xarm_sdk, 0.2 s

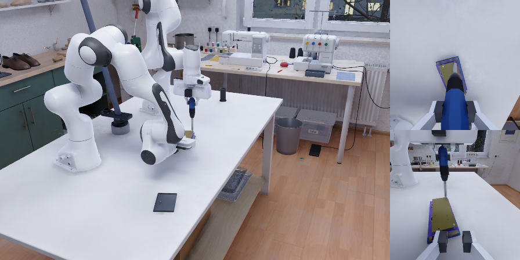R 440 -125 862, -1 99 -12, 100 1 0, 20. L 400 93 953, -1 -3 -100, 100 0 -1, 28. Camera 1158 -1452 1587, -40 82 -42, 90 42 -2
right.set_servo_cartesian([440.1, -125.4, 862.3, -179.1, -83.2, 89.4])
right.set_gripper_position(210)
left.set_servo_cartesian([400.4, 92.6, 952.6, -179.5, 1.7, 90.3])
left.set_gripper_position(298)

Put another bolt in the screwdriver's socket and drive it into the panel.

right.set_servo_cartesian([440.2, -125.4, 862.5, -180.1, -83.1, 90.4])
left.set_servo_cartesian([400.3, 92.6, 950.6, -179.4, 1.7, 90.2])
left.set_gripper_position(0)
